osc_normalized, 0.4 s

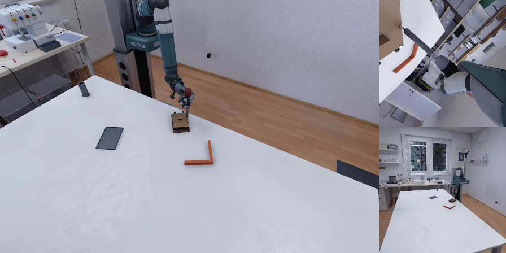R 578 -451 167, 25 -97 -1, 96 25 7, 0, tips 35 65 102, 20 40 65, 5 40 64. Base. Camera 942 -1101 780, -31 63 -71, 89 46 2

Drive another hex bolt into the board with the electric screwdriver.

[-0.002, 0.004, 0.021, 0.000, 0.000, 0.000, 1.00, 0.000, 0.000, 0.000, 0.000, 0.000, 0.000, 0.000, 0.000, 0.000, 0.000, 0.000, 0.000]
